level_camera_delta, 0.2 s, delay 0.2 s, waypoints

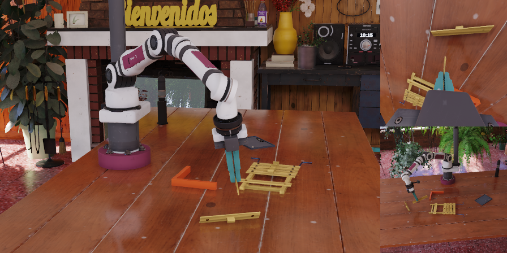R 108 435 1294, 13 96 24, -99 14 -1, 2. Camera 514, 0 23 97, 100 1 0

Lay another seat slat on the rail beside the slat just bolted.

R502501507527576514502
